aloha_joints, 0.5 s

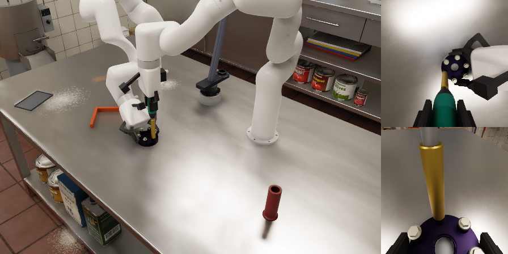R joints -9 30 40 139 118 34 -173, 395 10 23, 13 85 -51, 99 -16 0, 84. L joints 82 -6 -42 129 -5 55 23, 395 54 191, 0 -2 -100, -34 -94 1, 32. Camera 1080 887 861, -59 -55 -59, -68 73 0
[1.439, -0.111, -0.737, 2.245, -0.079, 0.968, 0.405, 0.36, -0.156, 0.522, 0.689, 2.418, 2.055, 0.600, -3.021, 0.94]

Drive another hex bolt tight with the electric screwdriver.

[1.438, -0.102, -0.738, 2.258, -0.082, 0.961, 0.405, 0.00, -0.156, 0.521, 0.690, 2.419, 2.054, 0.600, -3.021, 0.89]
